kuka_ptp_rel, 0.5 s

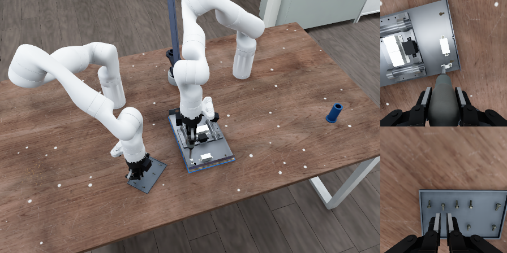R joints -34 59 -63 104 61 60 170, 509 -314 48, 0 1 -100, -69 73 0, 8. L joints 67 53 51 62 -38 81 -99, 487 -100 177, 1 1 -100, 97 -24 0, 34. Camera 1131 -337 1096, -58 21 -78, 32 95 1

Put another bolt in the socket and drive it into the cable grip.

R: PTP_REL {A1 0.07, A2 0.21, A3 0.15, A4 0.06, A5 0.26, A6 -0.16, A7 0.09}
R: GRIP(9.2)
L: PTP_REL {A1 -0.03, A2 0.14, A3 -0.08, A4 0.16, A5 -0.07, A6 -0.26, A7 0.10}
L: GRIP(0.2)
